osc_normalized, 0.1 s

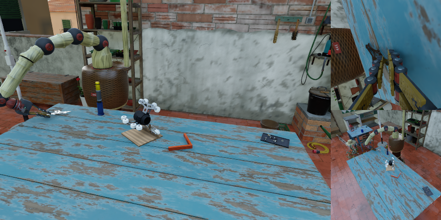R 543 -161 30, -70 41 -58, 50 -30 -81, 8. Base. Camera 1635 923 664, -89 -21 -41, -24 97 2

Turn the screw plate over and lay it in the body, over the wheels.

[0.004, 0.003, 0.010, 0.000, 0.000, 0.000, 1.00, 0.000, 0.000, 0.000]
